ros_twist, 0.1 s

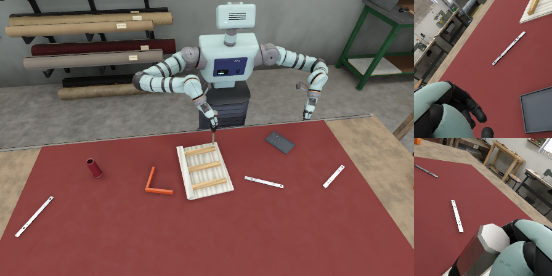R 499 -154 230, -10 24 -97, 94 35 -1, 23, tips 9 20 104, 19 58 106, 3 53 105. L 471 338 172, 0 0 -100, -94 35 0, 2, tips 14 -28 91, 15 -51 92, 5 -36 63. Base. Camera 1255 -294 981, -66 10 -75, 13 99 1

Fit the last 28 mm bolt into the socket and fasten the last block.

right_twist: {linear: {x: -0.002, y: 0.000, z: -0.007}, angular: {x: 0.00, y: 0.00, z: 0.00}}
right_gripper: {position: 0.008}
right_thumb: {thumb_x: 0.000, thumb_y: 0.000, thumb_z: 0.000}
right_index: {index_x: 0.000, index_y: 0.000, index_z: 0.000}
right_middle: {middle_x: 0.000, middle_y: 0.000, middle_z: 0.000}
left_twist: {linear: {x: 0.000, y: 0.000, z: 0.000}, angular: {x: 0.00, y: 0.00, z: 0.00}}
left_gripper: {position: 0.003}
left_thumb: {thumb_x: 0.000, thumb_y: 0.000, thumb_z: 0.000}
left_index: {index_x: 0.000, index_y: 0.000, index_z: 0.000}
left_middle: {middle_x: 0.000, middle_y: 0.000, middle_z: 0.000}
cmd_vel: {linear: {x: 0.000, y: 0.000}, angular: {z: 0.00}}
